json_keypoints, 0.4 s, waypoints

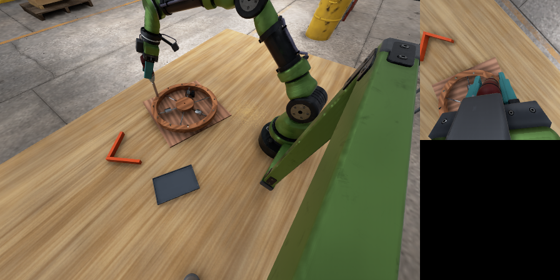R 585 144 168, 23 34 -91, 85 -53 1, 39. Camera 23 444 534, 34 -44 -83, -79 -61 0
{"arm": {"points": [557.2, 102.6, 276.9, 559.6, 159.5, 167.2, 609.6, 127.9, 167.9]}}

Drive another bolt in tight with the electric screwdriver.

{"arm": {"points": [557.2, 102.4, 266.7, 563.2, 157.0, 157.2, 605.4, 131.1, 157.8]}}
